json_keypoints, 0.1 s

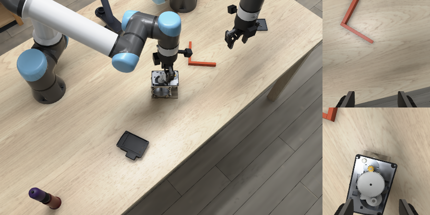R 424 -27 174, -2 -2 -100, 90 -44 -1, 61. L 541 247 252, 0 0 -100, 25 97 0, 58. Camera 916 -481 1163, -34 30 -89, 66 75 0
{"right": {"points": [426.2, -24.5, 294.1, 387.3, -9.2, 174.5, 460.4, -44.8, 173.8]}, "left": {"points": [541.0, 246.4, 371.7, 550.9, 284.7, 251.8, 531.0, 209.0, 251.5]}}

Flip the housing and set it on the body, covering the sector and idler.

{"right": {"points": [437.4, -59.4, 311.1, 400.0, -40.7, 191.5, 469.7, -82.5, 190.8]}, "left": {"points": [540.8, 246.4, 371.8, 550.8, 284.8, 252.0, 530.9, 209.1, 251.7]}}
